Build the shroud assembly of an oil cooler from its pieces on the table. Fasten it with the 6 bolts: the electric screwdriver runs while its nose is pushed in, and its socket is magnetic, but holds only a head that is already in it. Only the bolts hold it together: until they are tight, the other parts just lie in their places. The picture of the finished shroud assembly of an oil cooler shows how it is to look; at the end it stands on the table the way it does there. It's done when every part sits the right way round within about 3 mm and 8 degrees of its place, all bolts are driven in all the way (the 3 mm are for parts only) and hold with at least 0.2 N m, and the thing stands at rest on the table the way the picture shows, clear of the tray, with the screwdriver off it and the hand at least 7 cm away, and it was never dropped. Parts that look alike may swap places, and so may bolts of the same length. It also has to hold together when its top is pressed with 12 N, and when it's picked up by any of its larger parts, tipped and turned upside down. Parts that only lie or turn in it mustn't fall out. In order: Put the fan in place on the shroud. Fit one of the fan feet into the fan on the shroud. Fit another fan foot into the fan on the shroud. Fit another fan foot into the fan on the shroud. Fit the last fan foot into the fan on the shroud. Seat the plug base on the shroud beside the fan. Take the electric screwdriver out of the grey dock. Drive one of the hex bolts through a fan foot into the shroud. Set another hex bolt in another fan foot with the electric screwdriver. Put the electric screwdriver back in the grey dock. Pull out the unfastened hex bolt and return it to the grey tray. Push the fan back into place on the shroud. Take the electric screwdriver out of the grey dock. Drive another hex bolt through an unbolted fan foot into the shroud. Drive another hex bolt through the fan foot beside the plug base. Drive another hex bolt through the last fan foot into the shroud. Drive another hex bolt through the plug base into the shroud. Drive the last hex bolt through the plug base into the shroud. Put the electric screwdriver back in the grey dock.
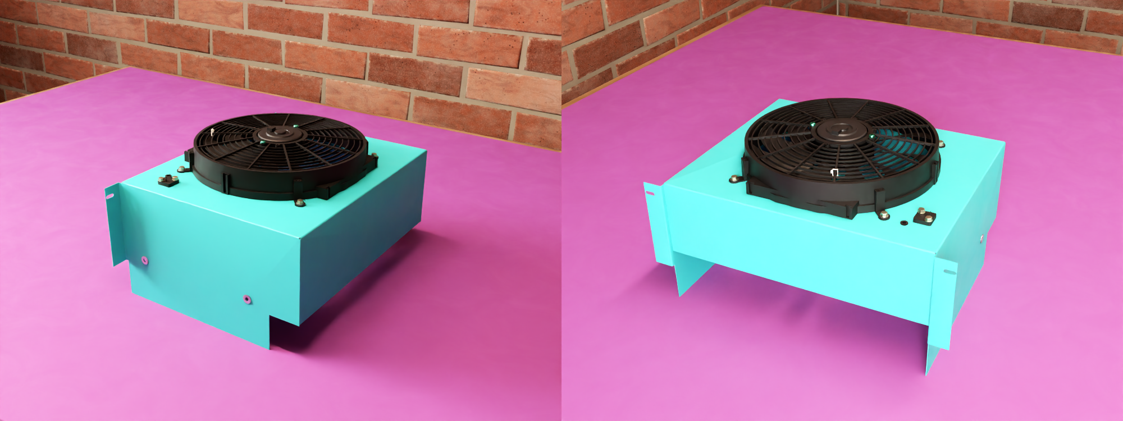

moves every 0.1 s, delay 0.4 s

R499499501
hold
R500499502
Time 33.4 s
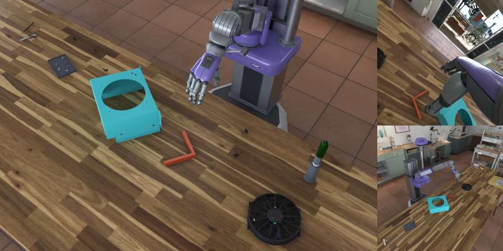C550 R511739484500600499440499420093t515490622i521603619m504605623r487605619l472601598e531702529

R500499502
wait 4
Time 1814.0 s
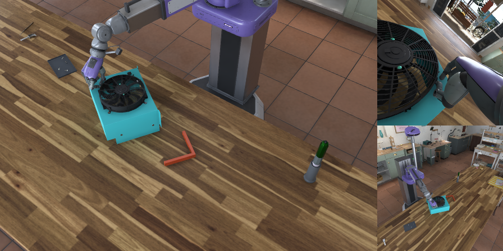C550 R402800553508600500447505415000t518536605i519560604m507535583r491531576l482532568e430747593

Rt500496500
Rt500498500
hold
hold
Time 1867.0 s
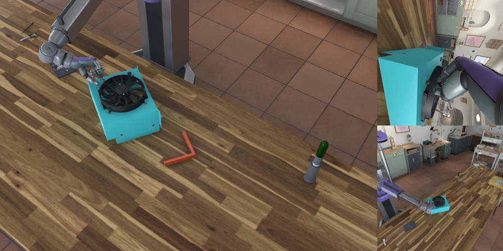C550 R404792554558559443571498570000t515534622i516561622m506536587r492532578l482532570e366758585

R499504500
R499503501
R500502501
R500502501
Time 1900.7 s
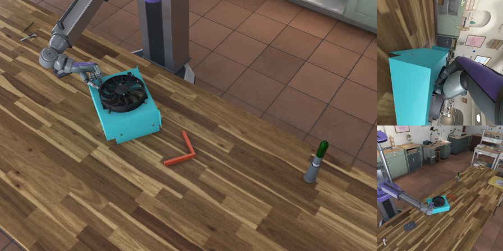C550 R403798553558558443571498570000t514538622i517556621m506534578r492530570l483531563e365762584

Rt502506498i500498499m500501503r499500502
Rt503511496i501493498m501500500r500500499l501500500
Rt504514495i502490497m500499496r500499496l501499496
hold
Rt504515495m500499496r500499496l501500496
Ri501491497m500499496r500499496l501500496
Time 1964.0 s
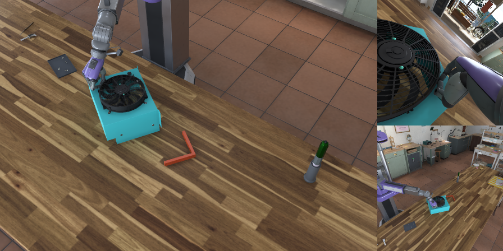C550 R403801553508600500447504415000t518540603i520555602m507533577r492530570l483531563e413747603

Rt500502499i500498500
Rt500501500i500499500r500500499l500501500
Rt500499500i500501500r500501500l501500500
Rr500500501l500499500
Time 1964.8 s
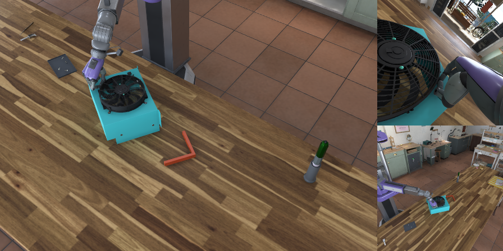C550 R403801553508600500447504415000t518540603i520555602m507533577r492530570l483531562e413748603

hold
hold
hold
hold
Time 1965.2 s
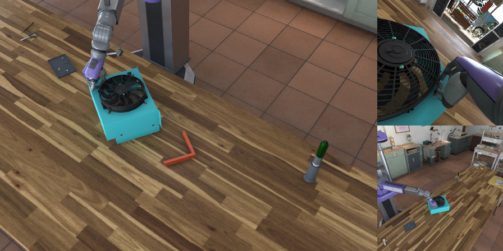C550 R403801553508600500447504415000t518538603i519557603m507533577r492530570l483531562e413748603

hold
hold
hold
hold
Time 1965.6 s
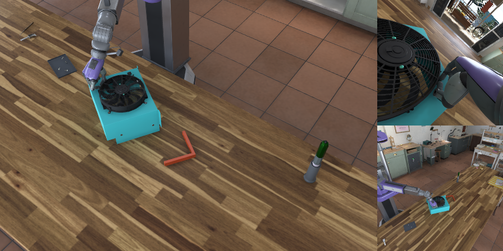C550 R403801553508600500447504415000t518538603i519558603m507533577r492530570l483531562e413748603

hold
hold
R499500501
hold
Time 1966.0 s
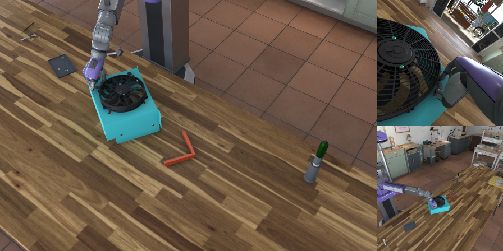C550 R403801553508600500447504415000t518538603i519558603m507533577r492530570l483531562e413748603

hold
hold
hold
hold
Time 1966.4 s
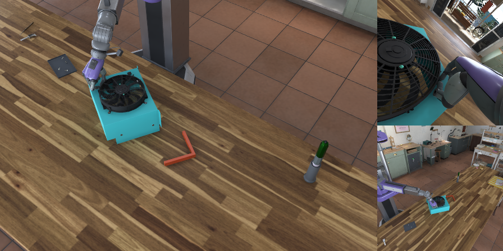C550 R402801553508600500447504415000t518538603i519558603m507533577r492530570l483531562e413748603

hold
hold
hold
hold
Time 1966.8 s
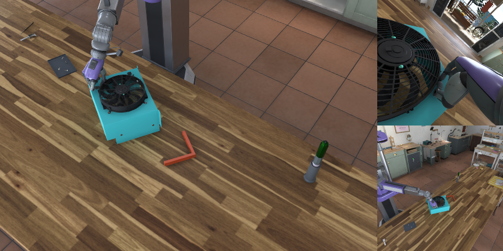C550 R402801553508600500447504415000t518538603i519558603m507533577r492530570l483531562e413748603

hold
R500500501
hold
Rt500501500
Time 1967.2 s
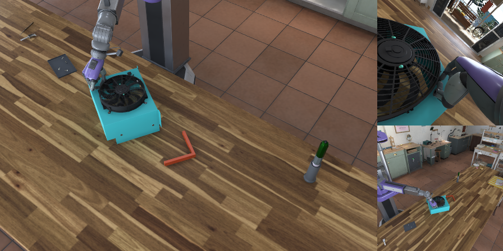C550 R402801553508600500447504415000t518538603i519558603m507533577r492530570l483531562e413748603

hold
hold
hold
hold
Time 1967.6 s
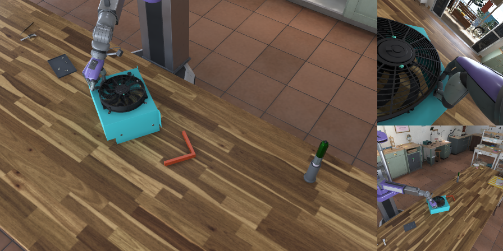C550 R403802553508600500447504415000t518538603i519558603m507533577r492530570l483531562e413748603

R499499501
Rt499499501m499503510r499502508l499501509
Ri500496500
hold
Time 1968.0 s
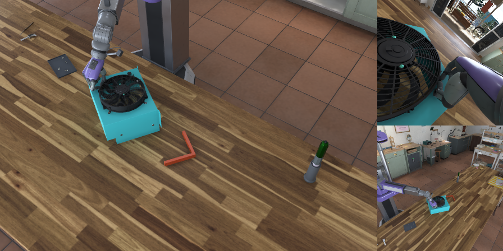C550 R403802553508600500447504415000t518538603i519558603m507533577r492530570l483531562e413748603

Ri500500501m500501502l500501502
Rt500503499i500498499m500500499r500500499l501500500
Rt501506497i501495496m501498496r501499496l501500497
Rt501508496i502493495l502499496
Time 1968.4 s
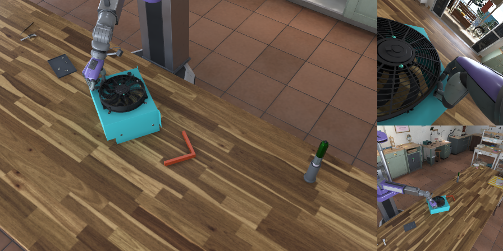C550 R402801553508600500447504415000t518537604i519556604m506536586r491532578l482532570e413748603

Rm500498496r500499496l502499496
Rt501507498m500498496r500499496l501499496
Rt501504499i500497499m500498496r500499496l501499496
Rt501502500i499500501m500499496r500499496
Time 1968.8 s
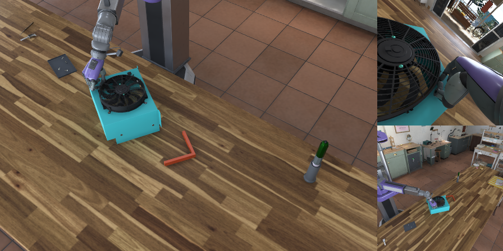C550 R402801553508600500447504415000t518539602i520555603m507535584r492531575l483532568e413748603

Rr500499496l500500498
Rt502502500m500501498r500500497l500501500
Rr500500499
Rm500501500
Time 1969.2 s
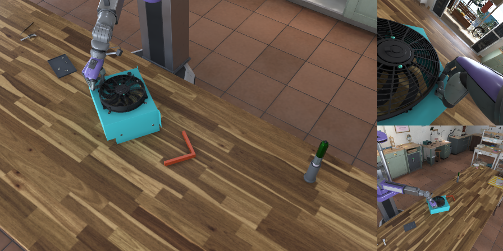C550 R402801553508600500447504415000t517541602i520554601m507532579r492530571l484530563e413748603

hold
Rt502503499m500500501l500500501
hold
hold
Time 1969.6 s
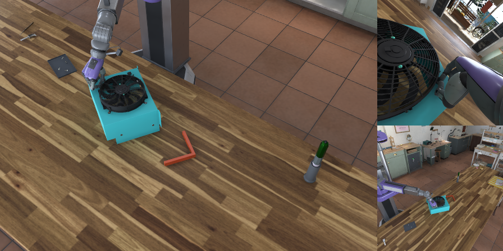C550 R402801553508600500447504415000t517540602i520554602m507533577r492530570l483531562e413748603

hold
hold
Ri500500501
hold
hold
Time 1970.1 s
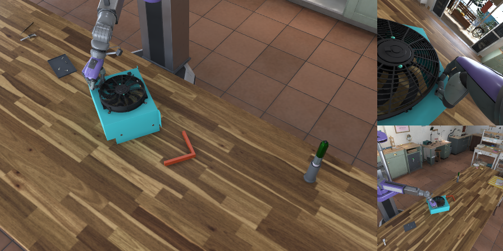C550 R402801553508600500447504415000t517540602i520554602m507533578r492530570l483531563e413748603

hold
hold
Rt503503499
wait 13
R501501500
hold
R502500500
R502499500
R501499500
Rt501504498
Rt499503498i500498499
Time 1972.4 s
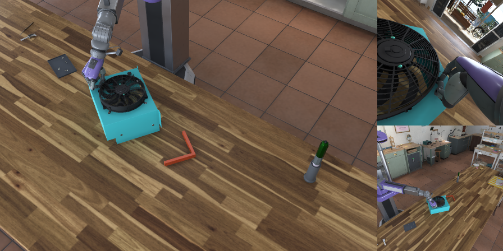C550 R402801553508600500447504415000t517540602i520555602m507533578r492530570l483531563e413748603

Rt499503499
hold
hold
hold
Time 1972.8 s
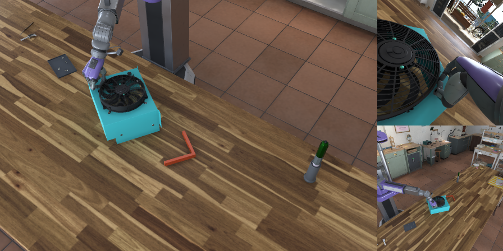C550 R403801553508600500447504415000t519540603i520555602m507533578r492530570l483531563e413747603

hold
hold
hold
hold
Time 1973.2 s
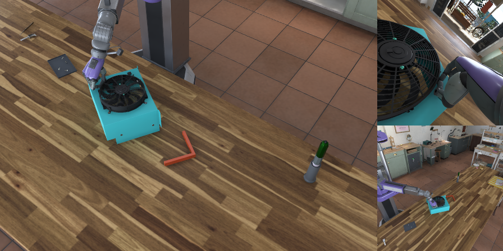C550 R403800553508600500447504415000t518540603i520555602m507533578r492530570l483531563e413747603

hold
hold
hold
hold
Rt500503498
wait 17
Rt500503499i500499500
Rt500501500
Rt500499500i500501500
hold
Rt500499500
Rt500498501i500502501
Rt500497500i499503501
Rt500497500
Rt500499500m500500502r500500501l500500501
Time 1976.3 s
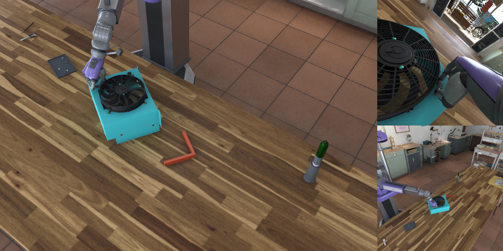C550 R403801553508600500447504415000t518539603i520555602m507533578r492530570l483531563e413747603

Rt500496500i499505501m500501503r500501503l500500504
R500498501t500498500i500503501m500501503r499502504l500501506
R500497501t499495501i499505502m500501503r500501503
Ri499504502m500501503r500501503l500502504
Ri499504501m500501503r500500502l500501502
